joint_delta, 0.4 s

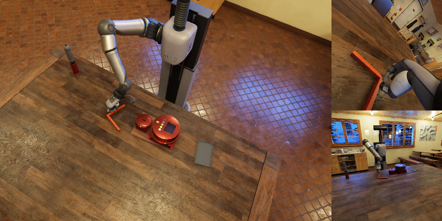R joints 117 27 28 113 49 54 -49, 503 -155 64, 3 -2 -100, 89 -45 4, 0, tips 15 34 90, 16 45 91, 6 37 57, -9 35 50. Torso joints 758. Base. Camera 973 336 1168, -50 -17 -85, -48 87 10

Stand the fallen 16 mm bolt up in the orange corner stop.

R526551452505372367401500t500502499i500498499m500500500r500500500 B500500500
